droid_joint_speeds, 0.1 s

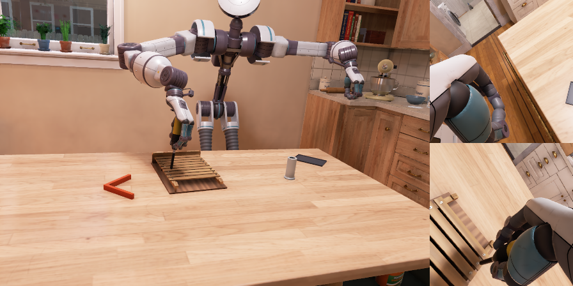R joints 90 59 -76 83 62 -53 6, 840 -466 161, 1 -27 -96, 94 32 -8, 21, tips 23 39 152, 34 79 154, 9 81 154. L joints 90 91 -70 121 69 -57 36, 598 481 305, 0 0 -100, -100 0 0, 0, tips 24 -50 133, 28 -64 135, 9 -54 88. Torso joints 489. Base. Camera 2050 -702 539, -91 30 -29, 29 96 8

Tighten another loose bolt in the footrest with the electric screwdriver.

[0.00, -0.10, 0.10, -0.26, 0.21, -0.21, 0.35, 0.95, -0.010, -0.001, 0.001, 0.000, 0.000, 0.000, 0.000, 0.000, 0.000, 0.00, 0.01, 0.00, 0.01, 0.00, 0.00, 0.00, 1.00, 0.000, 0.000, 0.000, 0.000, 0.000, 0.000, 0.000, 0.000, 0.000, 0.000, 0.000, 0.000, 0.00]
